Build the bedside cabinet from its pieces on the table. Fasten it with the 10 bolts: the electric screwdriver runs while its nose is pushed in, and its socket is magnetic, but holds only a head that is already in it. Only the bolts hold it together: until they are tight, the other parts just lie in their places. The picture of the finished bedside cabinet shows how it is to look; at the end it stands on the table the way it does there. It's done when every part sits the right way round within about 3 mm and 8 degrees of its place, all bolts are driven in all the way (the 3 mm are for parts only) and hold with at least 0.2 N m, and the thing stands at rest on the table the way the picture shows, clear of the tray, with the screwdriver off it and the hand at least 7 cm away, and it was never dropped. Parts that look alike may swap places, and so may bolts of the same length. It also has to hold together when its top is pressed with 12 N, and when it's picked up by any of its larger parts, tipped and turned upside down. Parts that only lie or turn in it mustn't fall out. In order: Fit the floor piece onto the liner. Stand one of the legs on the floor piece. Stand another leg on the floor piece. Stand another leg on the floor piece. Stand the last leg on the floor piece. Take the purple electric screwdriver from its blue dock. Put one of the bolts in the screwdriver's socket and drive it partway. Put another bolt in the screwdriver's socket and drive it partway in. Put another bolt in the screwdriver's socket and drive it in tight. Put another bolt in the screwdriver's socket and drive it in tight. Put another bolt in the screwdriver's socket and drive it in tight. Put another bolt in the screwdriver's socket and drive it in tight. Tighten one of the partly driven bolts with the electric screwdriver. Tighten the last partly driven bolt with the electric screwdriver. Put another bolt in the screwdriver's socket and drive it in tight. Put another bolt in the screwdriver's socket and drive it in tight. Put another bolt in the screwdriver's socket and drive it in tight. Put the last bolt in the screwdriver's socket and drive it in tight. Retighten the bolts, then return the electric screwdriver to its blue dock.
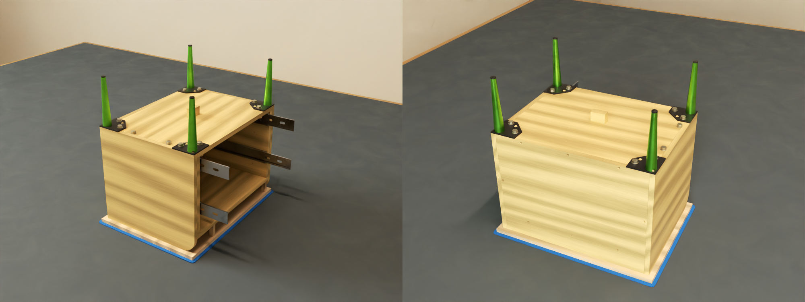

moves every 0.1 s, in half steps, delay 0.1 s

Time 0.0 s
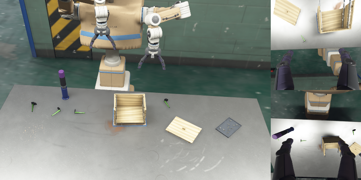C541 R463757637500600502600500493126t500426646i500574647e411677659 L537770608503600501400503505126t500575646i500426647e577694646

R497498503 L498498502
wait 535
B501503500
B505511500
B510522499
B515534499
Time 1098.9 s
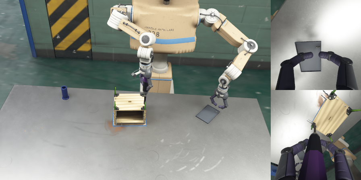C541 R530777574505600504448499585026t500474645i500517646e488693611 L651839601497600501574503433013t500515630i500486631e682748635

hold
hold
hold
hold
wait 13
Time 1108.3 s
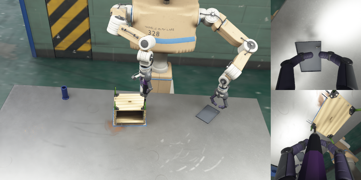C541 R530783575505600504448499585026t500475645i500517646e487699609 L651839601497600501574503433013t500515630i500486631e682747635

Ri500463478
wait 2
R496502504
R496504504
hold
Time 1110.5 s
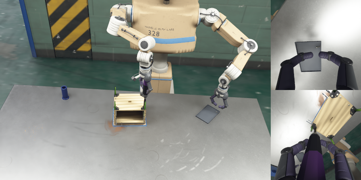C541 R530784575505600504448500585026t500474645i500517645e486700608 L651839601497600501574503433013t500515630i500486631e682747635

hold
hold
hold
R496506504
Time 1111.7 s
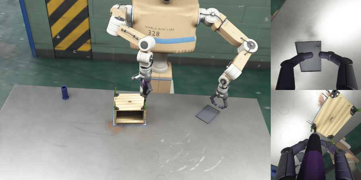C541 R530784575505600504448500585026t500474645i500517645e486700608 L651839601497600501574503433013t500515630i500486631e682747635

Ri500463479
hold
hold
hold
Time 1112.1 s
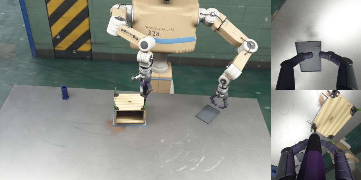C541 R530784575505600504448500585026t500474645i500517645e486700608 L651839601497600501574503433013t500515630i500486631e682747635

Lt500502500i500498500
L496510502t500504500i500496500
L494528502t500502500i500498500
R496506504 L494538502t500504500i500495500
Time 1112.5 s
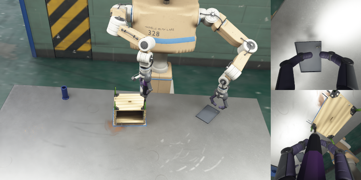C541 R530784575505600504448500585026t500474645i500517645e486700608 L651841601497600502574503433018t500518630i500483631e682748635

L494538502500498498500
L494532502t500503500
L496522502
L498512502
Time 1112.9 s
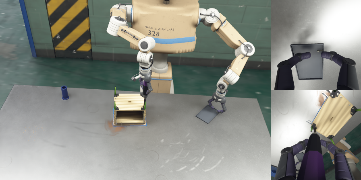C541 R530784575505600504448500585026t500474645i500517645e487701608 L650849601498600502574503433025t500521630i500479631e679752634

hold
hold
L500496502
hold
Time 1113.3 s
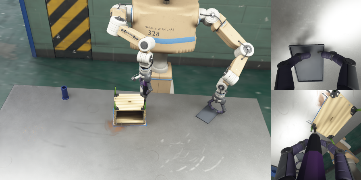C541 R530784575505600504448500585026t500474645i500517645e486701608 L650850601498600502574503433026t500521630i500479631e678753634

hold
R496506504
hold
L498498502
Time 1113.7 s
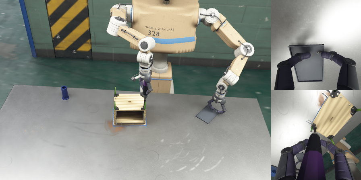C541 R530785575505600504448499585026t500474645i500517645e486701608 L650850601498600502574503433026t500521630i500479631e679753634

hold
hold
L496496502
L494498504
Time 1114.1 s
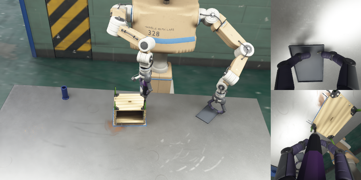C541 R530785574505600504448500585026t500474645i500517645e487701608 L650850601498600502574503433026t500521630i500479631e678753634

L492498504
L492496504
L492496504
L490498504
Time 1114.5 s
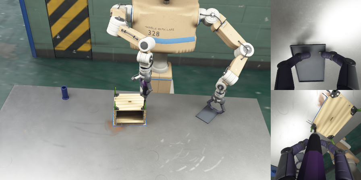C541 R530785574505600504448500585026t500474645i500517645e487701608 L649850602498600502574502433026t500521630i500479631e678753634

L490498506
L490496506
L490498506
L488498507
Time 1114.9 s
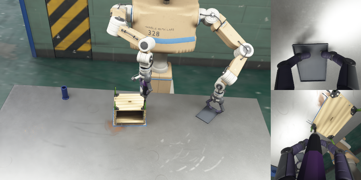C541 R530785574505600504448500585026t500474645i500517645e487701608 L647850602498600502574502433026t500521630i500479631e678754634

Ri500464480 L488498507
L490496506
L490498506
L490498504
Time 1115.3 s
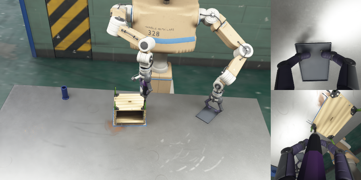C541 R530785574505600504448500585026t500474645i500517645e487701608 L646851603498600502574502433026t500521630i500479631e677754634

hold
hold
L498496502
hold
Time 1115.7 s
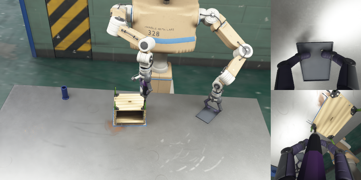C541 R530785574505600504448500585026t500474645i500517645e487701608 L645851604498600502574502433026t500521630i500479631e677755634

Le498514508
L500496502
L502486502
L502470498t500498500i500501500
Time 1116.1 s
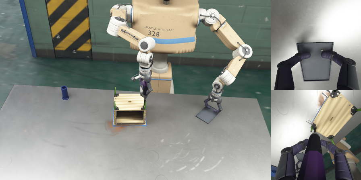C541 R530785574505600504448500585026t500474645i500517645e487701608 L645851604498600502574503433026t500521630i500479631e677756635

L500458498t500495498i500505498
L496452500t500492497i500510496e510474490
L496454502t500490496i500514493
L496460504t500489495i500516491e507470486
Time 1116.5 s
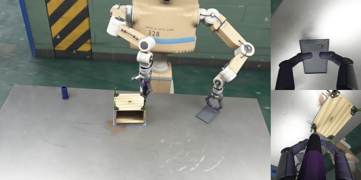C541 R530785574505600504448500585026t500474645i500517645e487701608 L645843603498600501574502433012t500515628i500486628e679753634

L496476504t500491496i500513494
Lt500495499i500506499
Lt500507505i500491507
hold
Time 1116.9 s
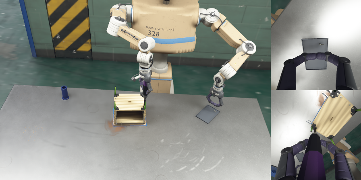C541 R530785574505600504448500585026t500474645i500517645e487701608 L645839603498600501574502433000t500508626i500495625e680749633

hold
hold
hold
R496500506
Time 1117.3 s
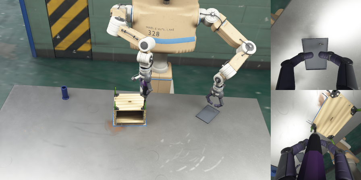C541 R530785574505600504448500585026t500474645i500517645e487701608 L645839603498600502574503433012t500515630i500486630e680749633

R496494506
R496486506e506488504
R498478504
R498468504i500463479e510472508
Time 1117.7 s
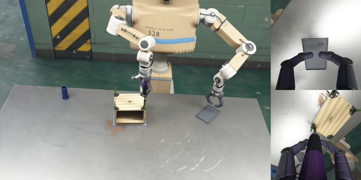C541 R530783575505600504448499585027t500474645i500518646e486700609 L645839603498600502574503433013t500515630i500486630e680749633

R498450504i500462478
R496448506e511456516
R496452504
R496464502e513470513
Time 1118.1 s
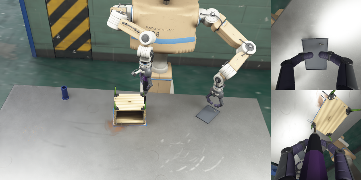C541 R530775575505600504448499585027t500474645i500518646e487693611 L645839603498600502574503433013t500515630i500486630e680749633

R496480502
R496492504
hold
hold
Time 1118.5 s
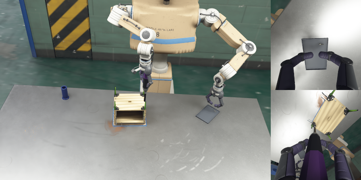C541 R530772575505600504448499585027t500474645i500518646e488689613 L645839603498600502574503433013t500515630i500486630e680749633

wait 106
L500496502502490500500e500492494
L504496500504466502500e499486488
L508496496506444502500e497480484
L510496496508430500500
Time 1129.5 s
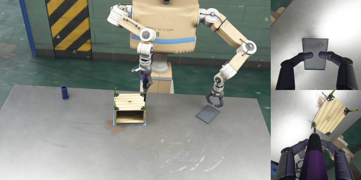C541 R530772575505600504448499585027t500474645i500518646e488689612 L645839603497600503581504441013t500515630i500486630e680748632

L510496494508422500500
L508498496508420500500e496494490
L510498496508420500500
L512498495510420500500
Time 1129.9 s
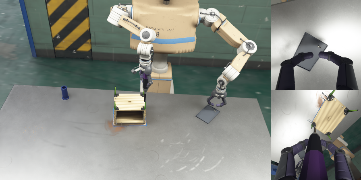C541 R530772575505600504448499585027t500474645i500518646e488689612 L646839603495600506599506490013t500515630i500486630e680746630

L512498497510424498500
L508496498508436498500e496494490
L504496500506452498500
L502496500504476500500
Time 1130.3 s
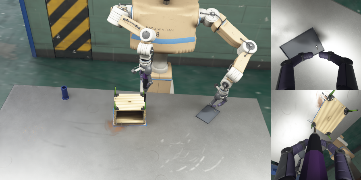C541 R530772575505600504448499585027t500474645i500518646e488689612 L647839602492599509591504542013t500515630i500486630e680745630

hold
L500496502500500500500
L498496502
hold
hold
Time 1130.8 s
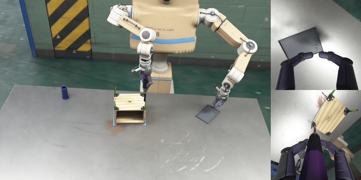C541 R530772575505600504448499585027t500474645i500518646e488689612 L647839601491599510586503551013t500515630i500486630e680745630

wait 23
Ri500462477
hold
hold
hold
hold
hold
hold
L498508502
L496526502
L496540502
